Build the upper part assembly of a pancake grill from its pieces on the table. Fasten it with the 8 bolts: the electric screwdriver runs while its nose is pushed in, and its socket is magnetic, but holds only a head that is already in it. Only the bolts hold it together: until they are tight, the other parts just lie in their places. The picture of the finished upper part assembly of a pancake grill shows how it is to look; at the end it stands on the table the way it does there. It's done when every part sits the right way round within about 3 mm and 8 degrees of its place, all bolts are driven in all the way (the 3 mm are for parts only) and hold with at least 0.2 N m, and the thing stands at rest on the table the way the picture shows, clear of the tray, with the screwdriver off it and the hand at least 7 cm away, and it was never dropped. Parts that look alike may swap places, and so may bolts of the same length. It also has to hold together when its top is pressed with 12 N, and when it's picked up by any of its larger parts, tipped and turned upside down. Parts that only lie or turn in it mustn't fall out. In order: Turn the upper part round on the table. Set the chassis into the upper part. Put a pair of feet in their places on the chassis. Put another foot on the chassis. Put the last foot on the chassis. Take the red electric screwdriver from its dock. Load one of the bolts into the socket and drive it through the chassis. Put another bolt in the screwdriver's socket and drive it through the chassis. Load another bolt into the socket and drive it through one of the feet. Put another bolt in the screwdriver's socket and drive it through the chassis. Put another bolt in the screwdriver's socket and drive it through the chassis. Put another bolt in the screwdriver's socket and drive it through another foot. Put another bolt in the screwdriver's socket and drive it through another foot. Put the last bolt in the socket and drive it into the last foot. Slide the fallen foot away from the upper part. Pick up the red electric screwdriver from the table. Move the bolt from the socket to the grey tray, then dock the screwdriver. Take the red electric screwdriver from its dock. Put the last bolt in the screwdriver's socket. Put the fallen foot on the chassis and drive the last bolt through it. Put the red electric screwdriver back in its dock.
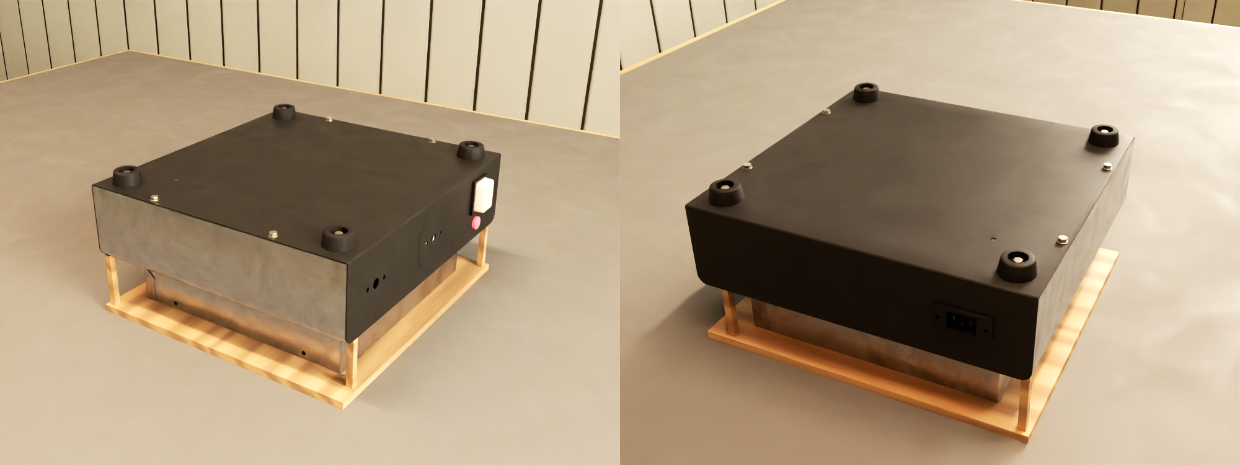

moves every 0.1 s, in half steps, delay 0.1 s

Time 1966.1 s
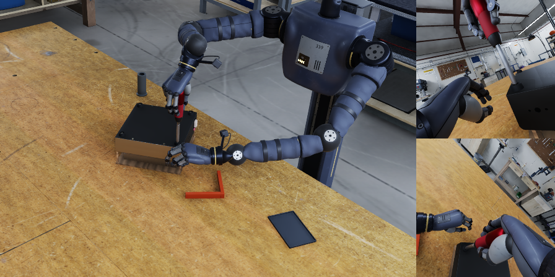C533 R490726631503600504441505419022t515528624i523564624m507565624r490543556l478542551e494696727 L486765611425565509565572524009t515465624i523441625m506441625r490460566l479461559e615739621

Rm499493497
hold
hold
hold
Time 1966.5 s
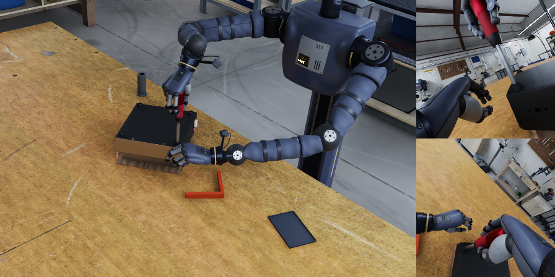C533 R490726631503600504441505419022t516528624i523564624m507565624r490543556l478542551e494696727 L486765611425565509565572524009t515465624i523441625m506441625r490460566l479461559e615739621

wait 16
Rt501519494
hold
hold
hold
hold
R500502500500504500500
R500502500500518500500
R500502500502532501500
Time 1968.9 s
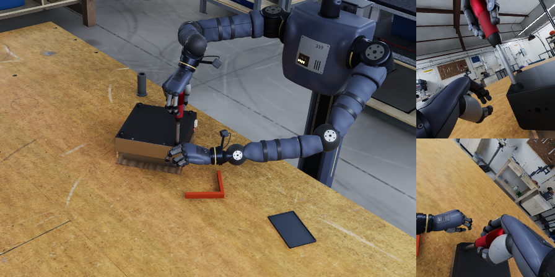C533 R490726631503600504439505421022t515528624i523564624m507565624r490543556l478542551e494696727 L486765611425565509565572524009t515465624i523441625m506441625r490460566l479461559e615739621

R500502500502538501500
R498502499500538500500 L500500500
R500502500500536500500
R500502500502538501500
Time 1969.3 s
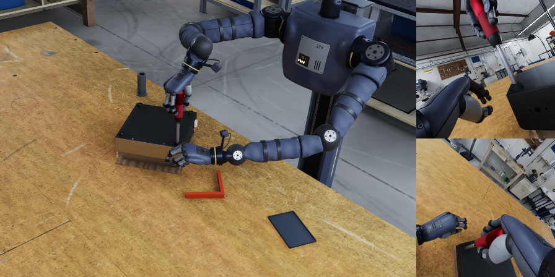C533 R490726631504600503420505441022t515528624i523564624m506565624r490543556l478542551e495696723 L486765611425565509565572524009t515465624i523441625m506441625r490460566l479461559e615739621

R500502500502538501500
R500502500500536500500
R500502500499536502500
R500502500502532501500e509492475
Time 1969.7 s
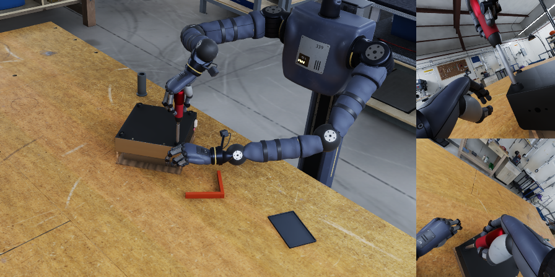C533 R490726631505600501407505465022t515528624i523564624m506565624r490543556l478542551e497696717 L486765611425565509565572524009t515465624i523441625m506441625r490460566l479461559e615739621

R500500500502520501500
hold
hold
hold
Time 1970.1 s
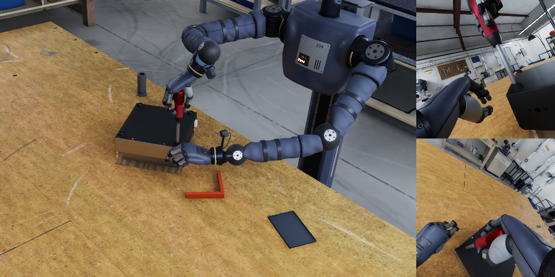C533 R490726631505600501403505477022t515528624i523564624m506565624r490543556l478542551e498695714 L486765611425565509565572524009t515465624i523441625m506441625r490460566l479461559e615738621

hold
hold
hold
hold
hold
hold
hold
Rm500493498
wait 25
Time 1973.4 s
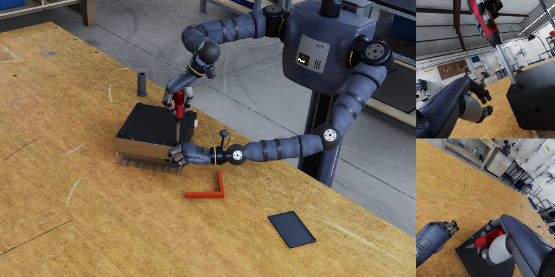C533 R490726631505600501403505476022t515528624i523564624m507565624r490543556l478542551e498695714 L486765611425565509565572524009t515465624i523441625m506441625r490460566l479461559e615738621

hold
hold
hold
hold
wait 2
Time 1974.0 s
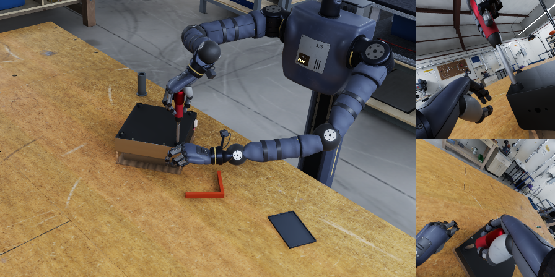C533 R490726631505600501403505476022t515528624i523564624m507565624r490543556l478542551e498695714 L486765611425565509565572524009t515465624i523441625m506441625r490460566l479461559e615738621

hold
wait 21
Rm499492497
hold
hold
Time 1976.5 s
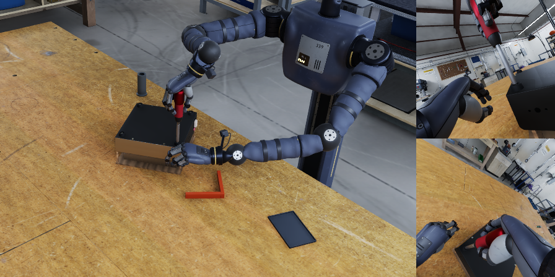C533 R490726631505600501403505476022t515528624i523564624m506565624r490543556l478542551e498695714 L486765611425565509565572524009t515465624i523441625m506441625r490460566l479461559e615738621

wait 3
R500502500
R500506500
R500508500
R499510502
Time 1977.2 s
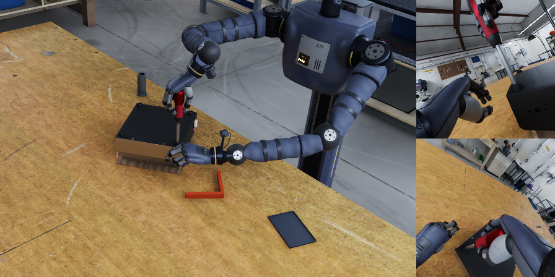C533 R490726631505600501403505476022t515528624i523564624m506565624r490543556l478542551e498695714 L486765611425565509565572524009t515465624i523441625m506441625r490460566l479461559e615738621

R499512502
hold
R500510500
hold
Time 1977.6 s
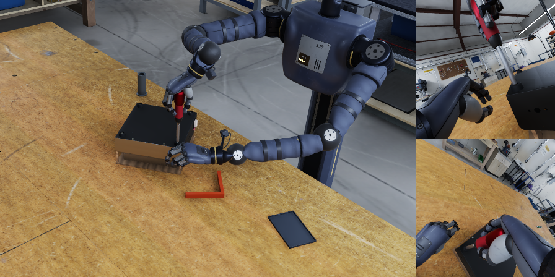C533 R490726631504600501403505476021t515528624i523564624m506565624r490543556l478542551e498695714 L486765611425565509565572524009t515465624i523441625m506441625r490460566l479461559e615738621

hold
hold
hold
R499504502
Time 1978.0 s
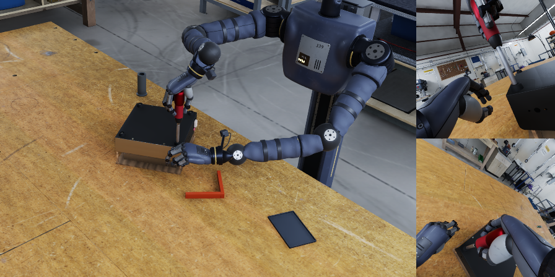C533 R490726631504600501403505476021t515528624i523564624m506565624r490543556l478542551e498696714 L486765611425565509565572524009t515465624i523441625m506441625r490460566l479461559e615738621

R499502502
R498500499
R498500499
hold
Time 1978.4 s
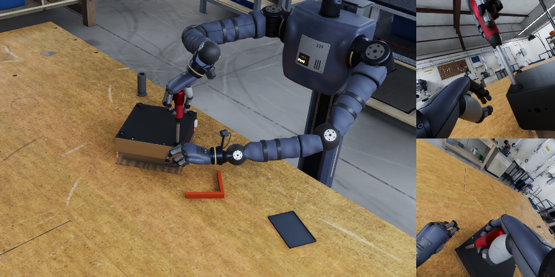C533 R490726631505600501403505476021t515528624i523564624m506565624r490543556l478542551e498695714 L486765611425565509565572524009t515465624i523441625m506441625r490460566l479461559e615738621

hold
hold
hold
hold
hold
hold
Rt501519494
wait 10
Rt500519494
hold
hold
hold
